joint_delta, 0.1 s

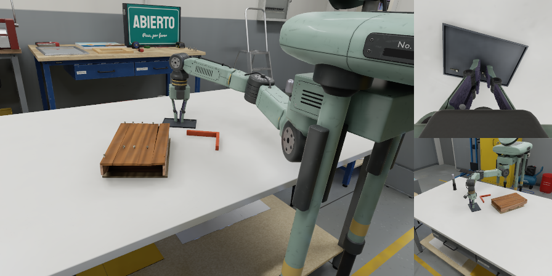R joints 28 96 -84 57 92 -98 -129, 888 10 22, 0 1 -100, 37 93 1, 11. Torso joints 518. Base. Camera -174 598 460, 75 -53 -40, -56 -83 5

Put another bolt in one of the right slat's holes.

R500498500501499501500489 B500500500
